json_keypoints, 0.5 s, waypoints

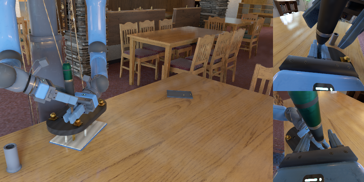R 514 -114 212, 15 87 -47, 99 -14 6, 62. L 530 -131 140, 50 -82 -27, -86 -50 -7, 14. Base. Camera 1291 -403 573, -74 55 -38, 58 81 3
{"right": {"points": [495.5, -219.1, 268.2, 473.2, -108.7, 209.9, 554.3, -120.2, 214.8]}, "left": {"points": [469.9, -32.0, 171.9, 515.8, -139.0, 138.5, 544.8, -122.0, 140.9]}, "base": [0.0, 0.0, 0.000]}

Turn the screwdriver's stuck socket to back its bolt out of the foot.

{"right": {"points": [495.2, -218.7, 268.4, 473.0, -108.4, 210.0, 554.0, -119.9, 215.0]}, "left": {"points": [469.6, -31.2, 171.8, 508.6, -142.1, 137.4, 550.7, -117.5, 140.3]}, "base": [-0.1, 0.1, 0.000]}
